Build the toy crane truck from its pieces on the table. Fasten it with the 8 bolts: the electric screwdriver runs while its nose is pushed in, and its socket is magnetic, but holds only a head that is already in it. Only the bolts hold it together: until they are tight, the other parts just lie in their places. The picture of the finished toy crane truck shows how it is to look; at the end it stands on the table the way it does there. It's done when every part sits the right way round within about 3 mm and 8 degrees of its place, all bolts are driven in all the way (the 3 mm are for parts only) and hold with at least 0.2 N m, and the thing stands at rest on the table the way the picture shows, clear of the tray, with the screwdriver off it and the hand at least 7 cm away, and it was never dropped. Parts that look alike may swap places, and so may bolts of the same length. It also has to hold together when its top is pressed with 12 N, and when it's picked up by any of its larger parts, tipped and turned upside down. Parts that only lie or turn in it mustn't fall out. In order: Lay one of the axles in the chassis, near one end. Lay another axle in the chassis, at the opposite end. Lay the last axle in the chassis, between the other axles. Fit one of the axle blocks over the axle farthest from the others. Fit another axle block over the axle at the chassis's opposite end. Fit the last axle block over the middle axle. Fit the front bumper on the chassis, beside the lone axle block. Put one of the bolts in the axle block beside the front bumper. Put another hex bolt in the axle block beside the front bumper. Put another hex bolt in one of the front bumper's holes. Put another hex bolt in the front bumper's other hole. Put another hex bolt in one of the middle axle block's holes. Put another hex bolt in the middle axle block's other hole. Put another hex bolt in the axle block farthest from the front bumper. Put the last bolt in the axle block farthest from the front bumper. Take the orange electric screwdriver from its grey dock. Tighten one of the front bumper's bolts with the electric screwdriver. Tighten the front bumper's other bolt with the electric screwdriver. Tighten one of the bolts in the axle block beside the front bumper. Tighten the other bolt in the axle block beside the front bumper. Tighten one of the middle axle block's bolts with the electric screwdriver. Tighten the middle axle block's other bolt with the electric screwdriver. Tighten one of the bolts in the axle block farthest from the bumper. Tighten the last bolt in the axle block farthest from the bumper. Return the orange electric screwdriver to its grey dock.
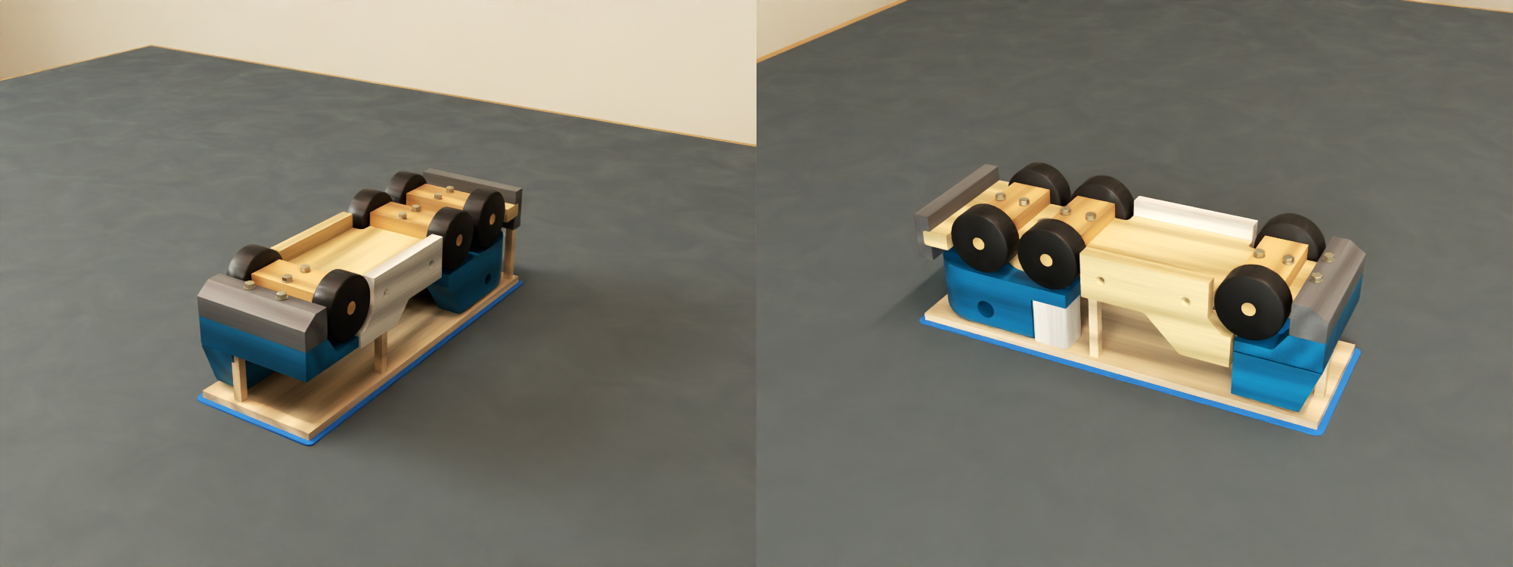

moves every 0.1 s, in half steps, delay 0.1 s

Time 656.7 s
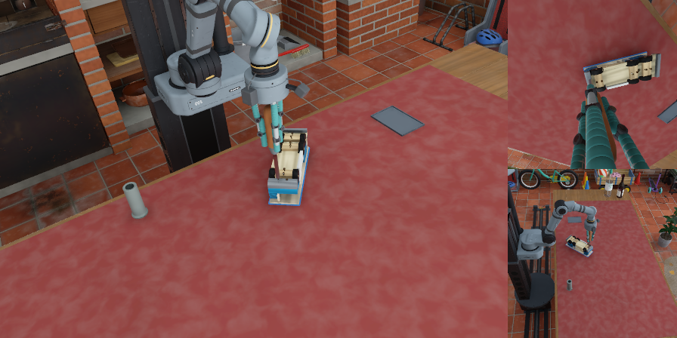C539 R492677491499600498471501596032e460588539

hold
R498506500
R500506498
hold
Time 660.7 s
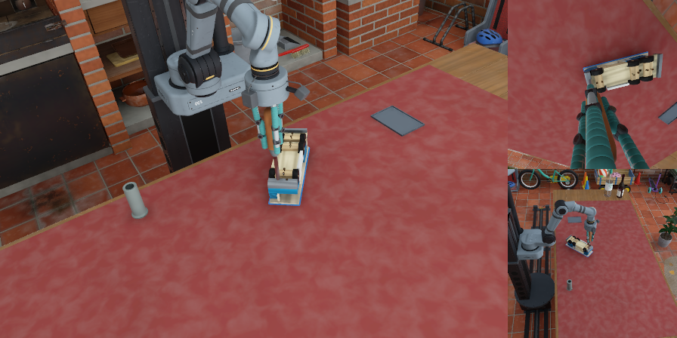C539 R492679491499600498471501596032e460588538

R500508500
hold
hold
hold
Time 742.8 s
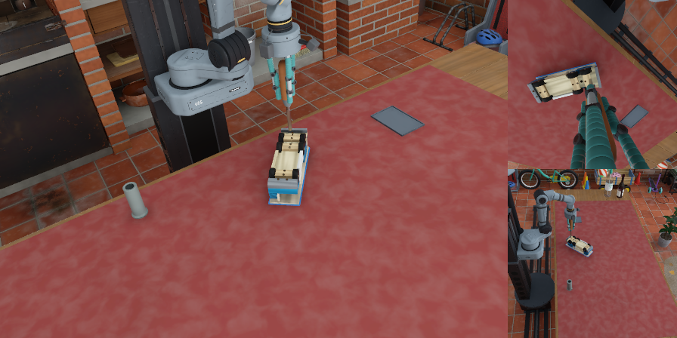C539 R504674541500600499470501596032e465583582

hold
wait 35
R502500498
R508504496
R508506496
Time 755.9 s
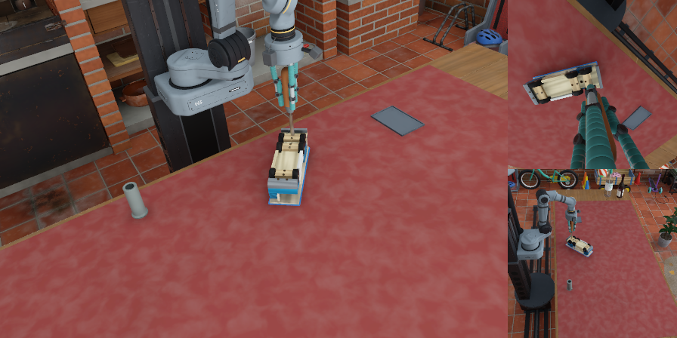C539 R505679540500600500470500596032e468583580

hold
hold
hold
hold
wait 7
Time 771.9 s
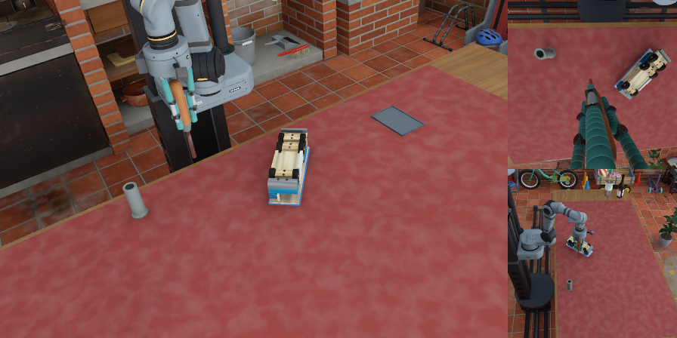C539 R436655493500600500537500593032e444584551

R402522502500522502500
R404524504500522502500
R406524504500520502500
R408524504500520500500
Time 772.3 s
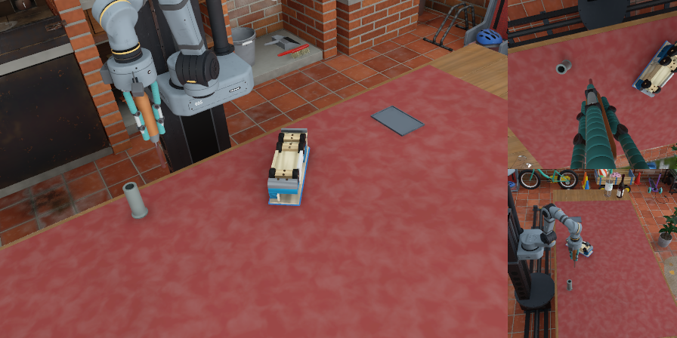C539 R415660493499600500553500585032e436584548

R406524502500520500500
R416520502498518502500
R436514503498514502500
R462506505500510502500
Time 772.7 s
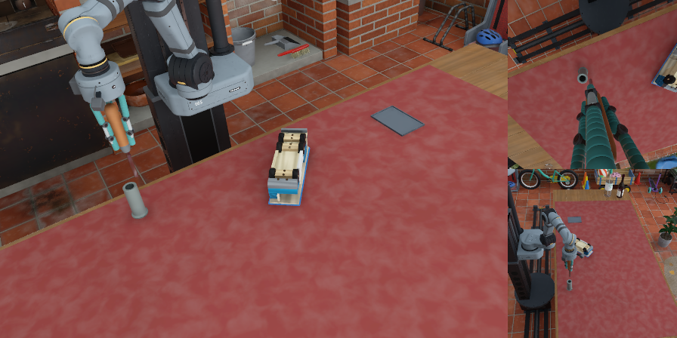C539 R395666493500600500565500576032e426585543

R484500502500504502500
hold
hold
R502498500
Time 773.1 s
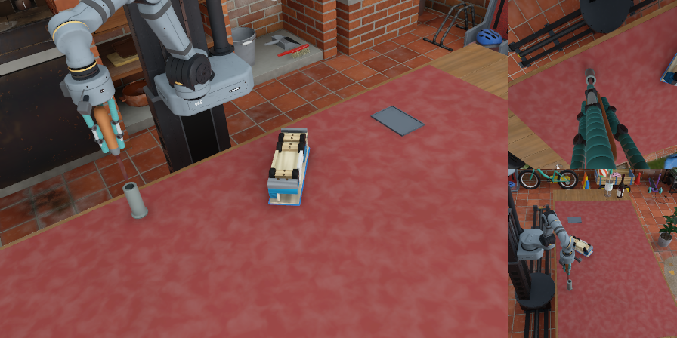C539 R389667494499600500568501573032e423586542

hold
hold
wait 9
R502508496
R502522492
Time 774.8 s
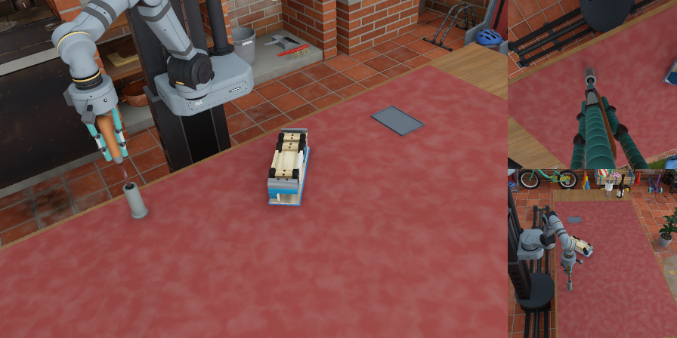C539 R390673492499600500568501574032e423587540

R502554502
R504560502
R502550502
R500534500
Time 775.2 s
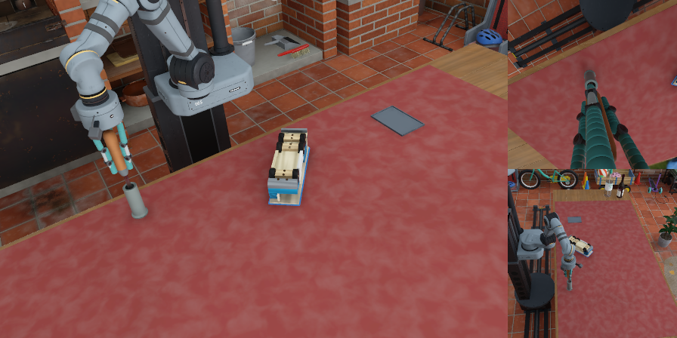C539 R390685492499600500568501574032e422588537

R498524500
R500520500
R500514500
hold
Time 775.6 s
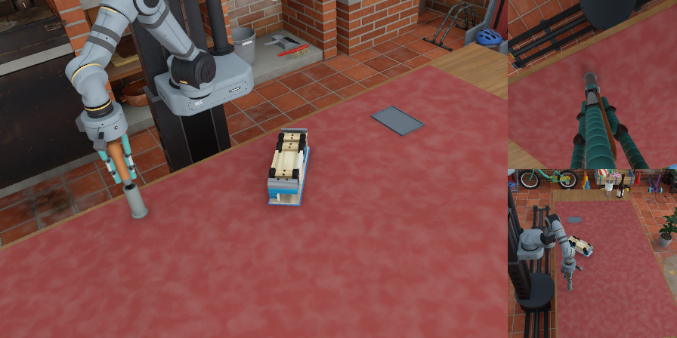C539 R390692492499600500568501573032e421590535

hold
hold
hold
hold
R500502500
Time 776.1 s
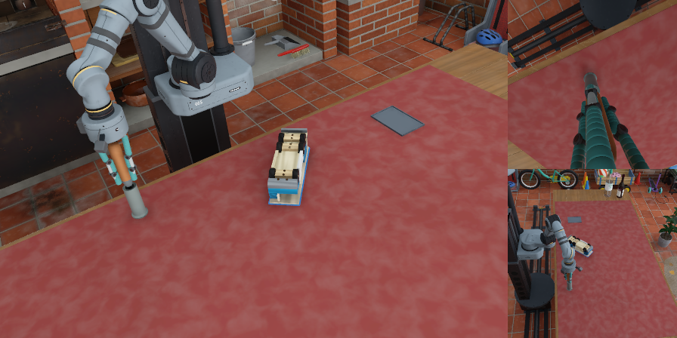C539 R390693492499600500568501573032e421590534

R498508500
R498510502
R500508500
R500506500
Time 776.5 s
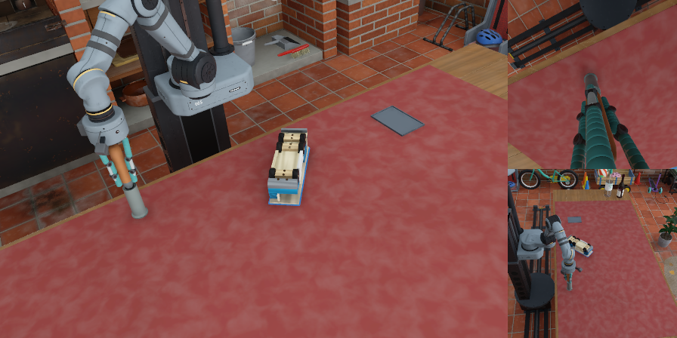C539 R390694492499600500568501574032e420590534

R500498500
hold
hold
hold
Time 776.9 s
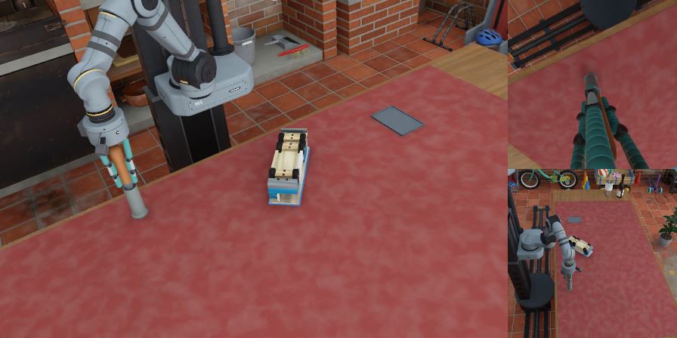C539 R390695492499600500568501574032e420591534

hold
hold
hold
R500500502500500500524
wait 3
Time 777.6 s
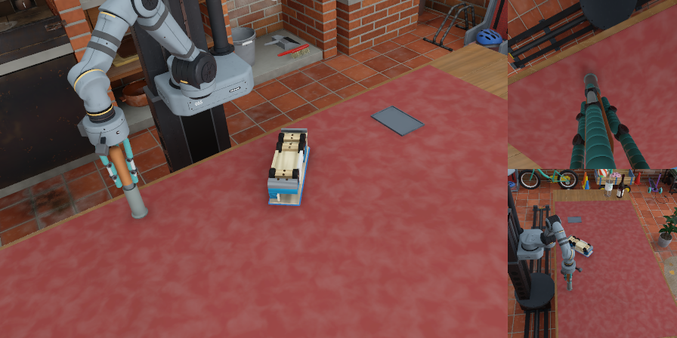C539 R390695492499600500568501574039e420591534

hold
hold
hold
hold
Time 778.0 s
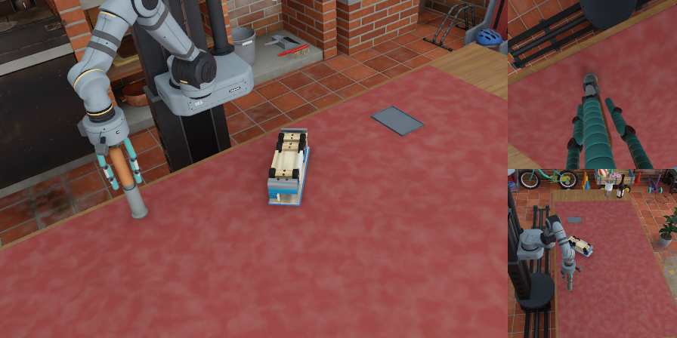C539 R390695492499600500568501574056e420591534

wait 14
R500488500
R498464500
R498440500
R500422500
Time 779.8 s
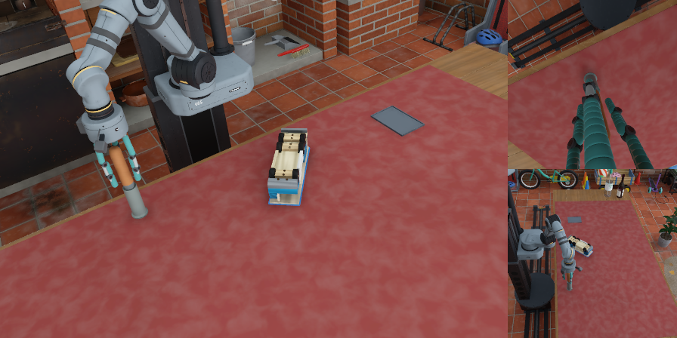C539 R390691492499600500568501574056e421590535

R500414500
R500412500
R498412498
R500414498
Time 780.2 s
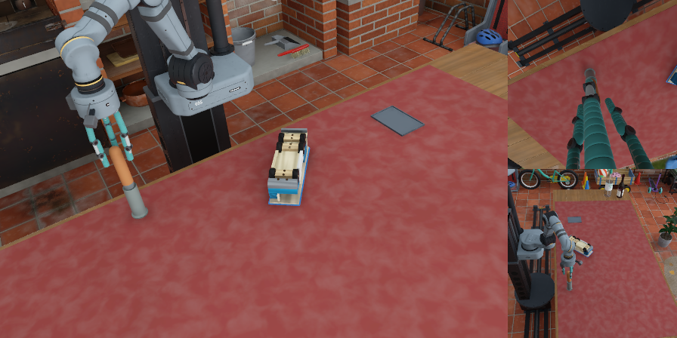C539 R390673492498600499568502574056e423587540

R514422496502496502503
R540434491502488504503
R568452485504480508493
R588474480506474512500
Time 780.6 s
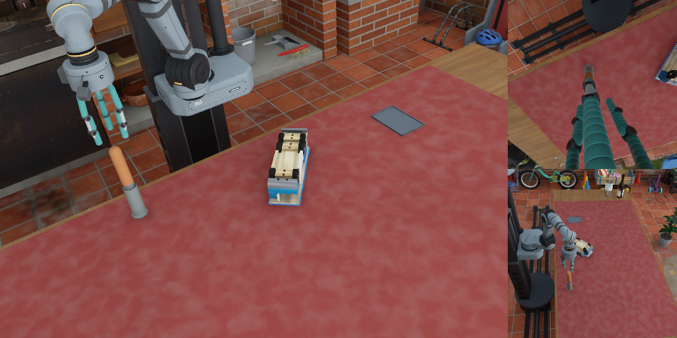C539 R393655491497600500565502576059e425585543

R600488478506470512492
R600492476506470512500
R598494480506470512500
R598498484508470512497
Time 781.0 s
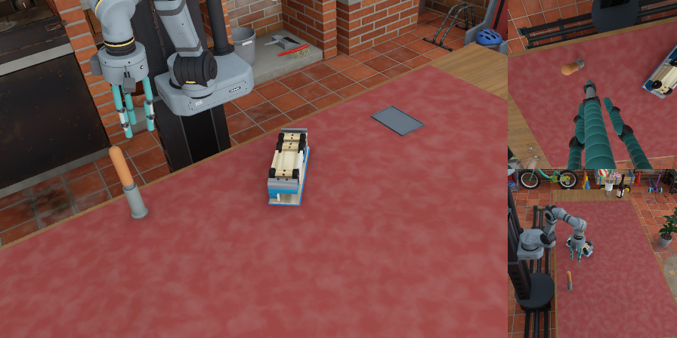C539 R414651487487599502547504588048e436585542

R600502490508470512494
R598510498510468512500
R596520506510468512497
R592528514510470510500
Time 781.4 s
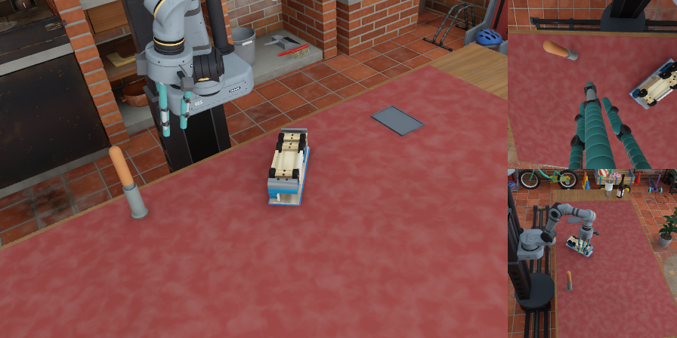C539 R436652485477597505524501597042e448587540

R586536522512470510500
R583544526512472510500
R581552532512474510495
R577554541512474510500
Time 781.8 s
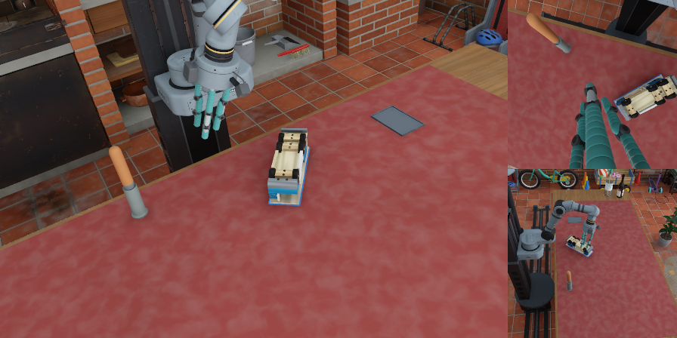C539 R455660489467594507502494600039e461589540

R571556549512476508500
R563558551512478506500
R559562551512478506495
R561564551512478506500
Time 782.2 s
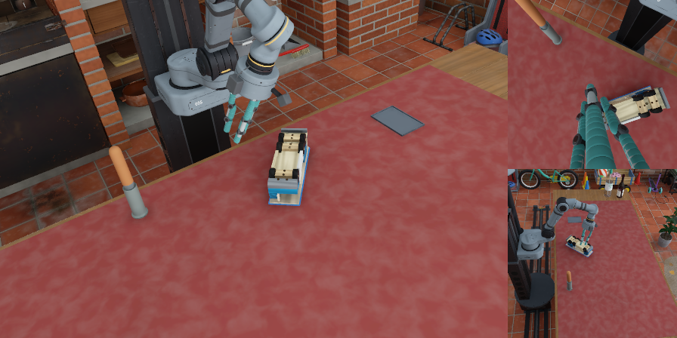C539 R471672499459591509485484597034e473591542

R561564551512480506500
R561562551512480506500
R559560549512480506496
R559560549512480506500
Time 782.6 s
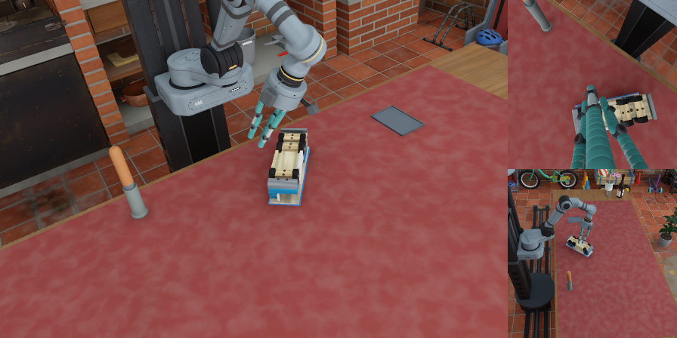C539 R484687510452587510471473592029e486595543

R551556541512484506500
R535546527508490502500
R518532514504494500500
hold
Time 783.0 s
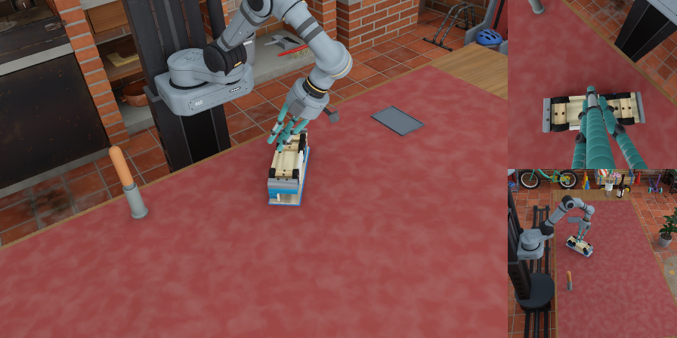C539 R495699519447584511461464585025e498603543

R502502500
hold
hold
hold
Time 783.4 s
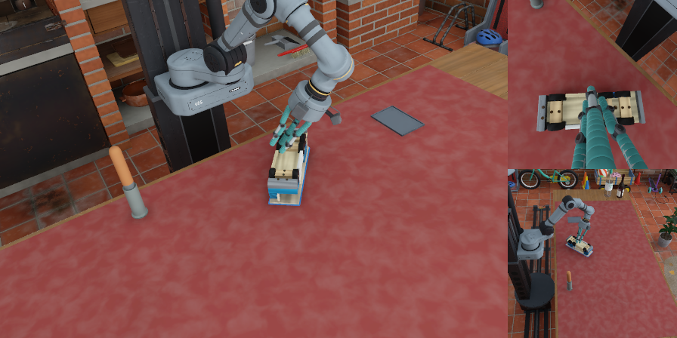C539 R496700520447584511460464584025e499604543

hold
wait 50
R502500496500500498500
R508494484498502492500
R515490468494508486505
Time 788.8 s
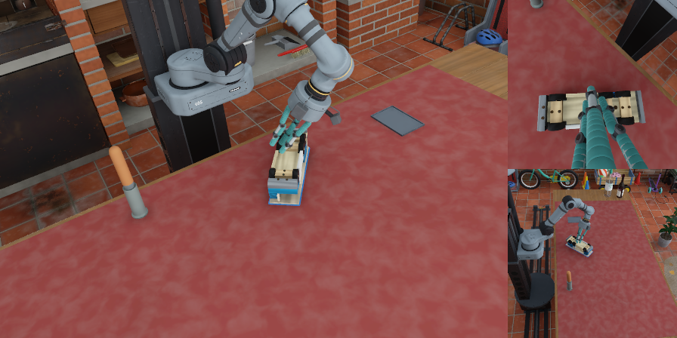C539 R496700519447584511460464584025e499604543

R527498443490512478500
R537508427485516470504
R539510423485516466500
R537510427487516466500
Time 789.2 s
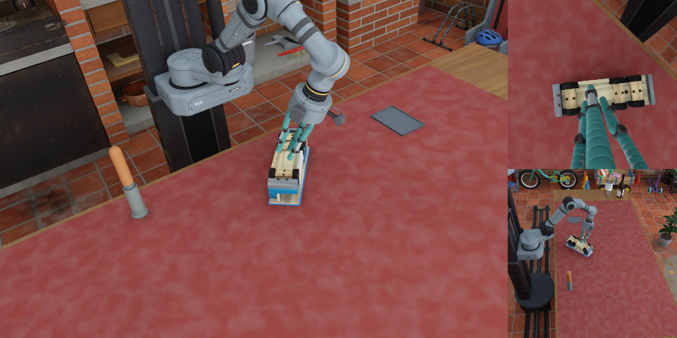C539 R501700508462592509463476590030e494603539

R531508441489514472500
R523506456492510480500
R514502478
R506500492498502496504
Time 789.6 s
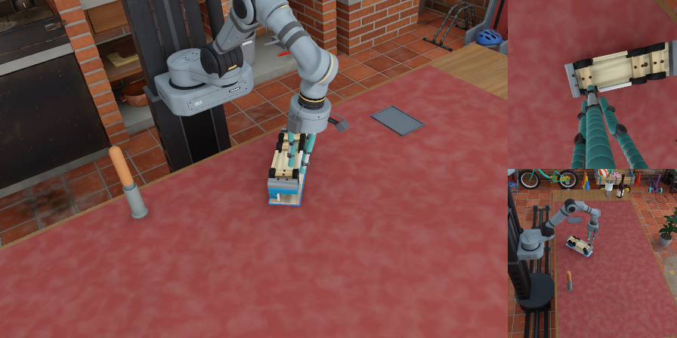C539 R508702495481598504469490595029e490603534

R502500500500500498500
hold
hold
R500500500500500500497
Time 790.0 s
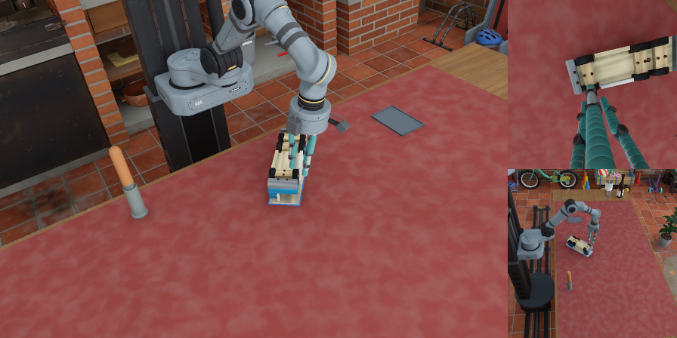C539 R509702494483598504469491595033e489603533

hold
hold
hold
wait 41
R500504498
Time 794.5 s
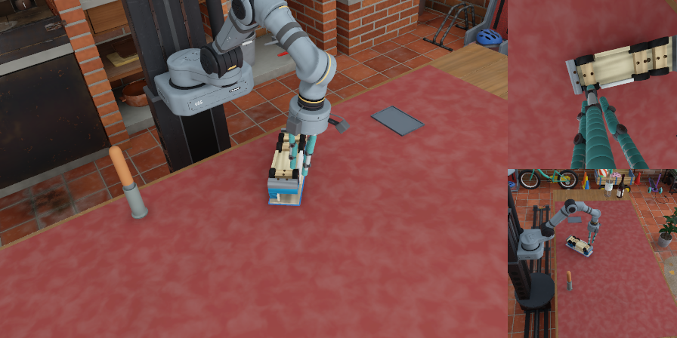C539 R509702494483598504469491595030e489603533

R502510498
R504510500
R502506500
hold
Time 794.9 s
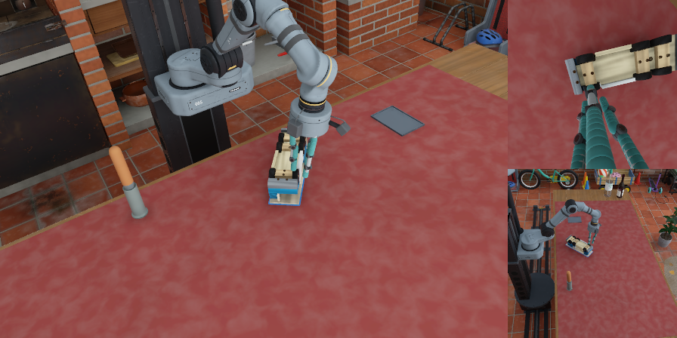C539 R509703494483598504469491595030e490604533

hold
R500500500
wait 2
R500500502
R500502502
R500504500
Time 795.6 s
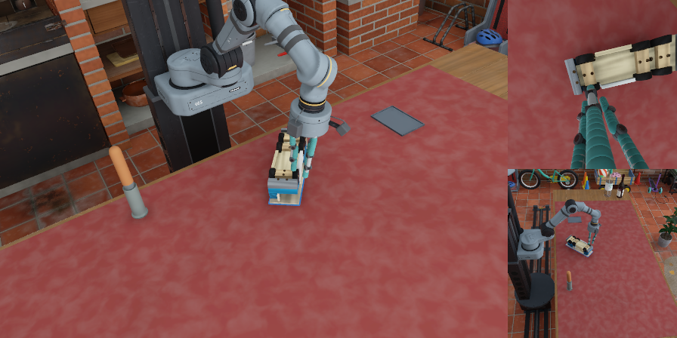C539 R509704494483598504469491595030e490604533

hold
R502502498
R502502500
R502504500
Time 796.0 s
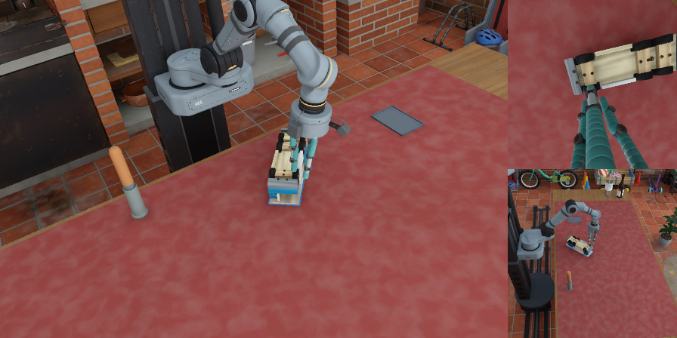C539 R509704494483598504469491595030e490604533

R500504500
R500500500
hold
hold
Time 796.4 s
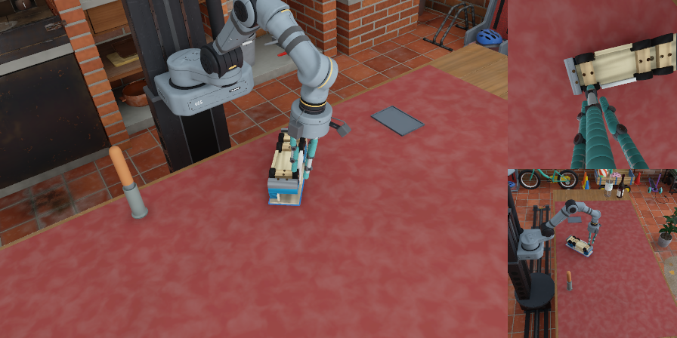C539 R509704494483598504469491595030e490604533

hold
hold
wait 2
R500502500
R500504500
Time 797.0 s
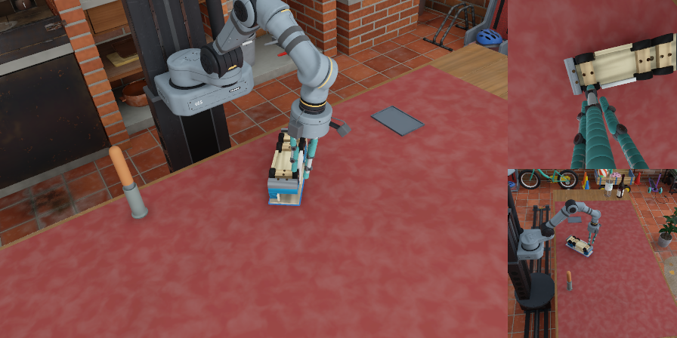C539 R509704494483598504469491595030e490604533

R500504502
hold
R500504504
hold
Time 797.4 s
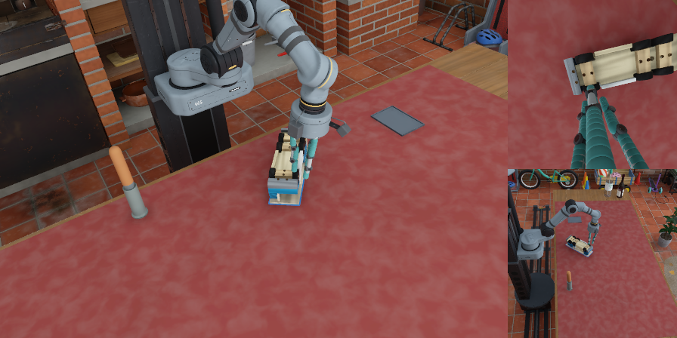C539 R509704494483598504469491595030e490604533

hold
R500502502
R500498502
R500494502
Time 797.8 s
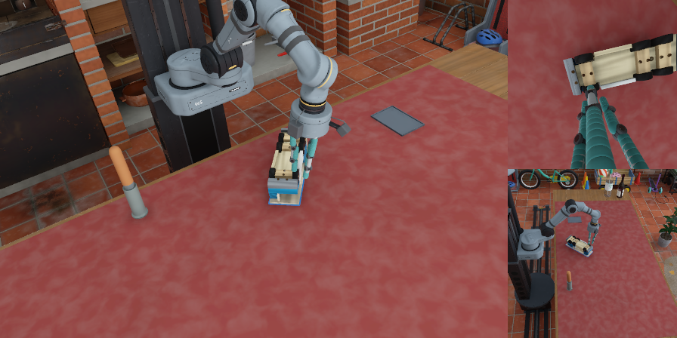C539 R509704495483598504469491595030e490604533

R500492500
R500490500
hold
hold
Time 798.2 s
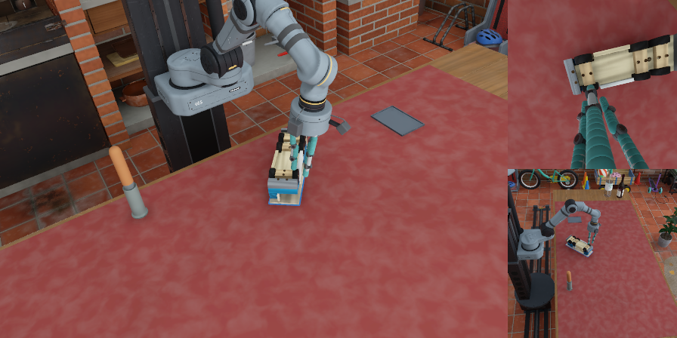C539 R509703495483598504469491595030e490603533

hold
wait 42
R500498500
R500482500
R498464498498500498500
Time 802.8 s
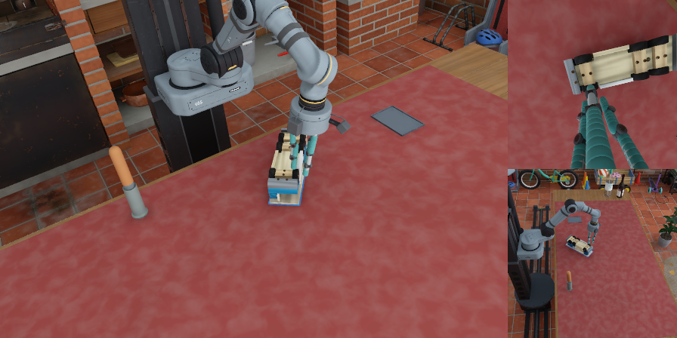C539 R509702495483598504469491595030e490603534

R498448500498500494500
R498438502498502490500
R500430500498500486500
R502428498498500482500
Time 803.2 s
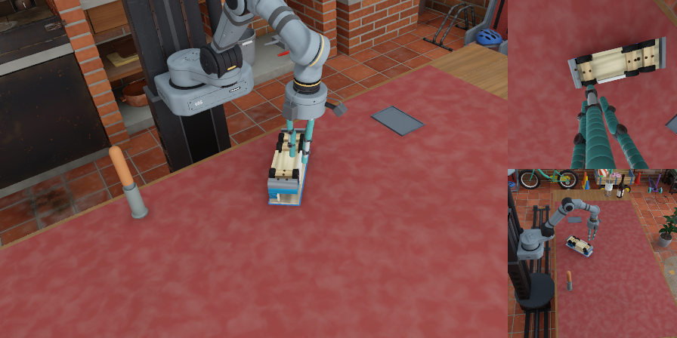C539 R509690495489599502469495595030e485598537

R504442500498500484500
R502460500498500490500
R502480500500500494500
hold
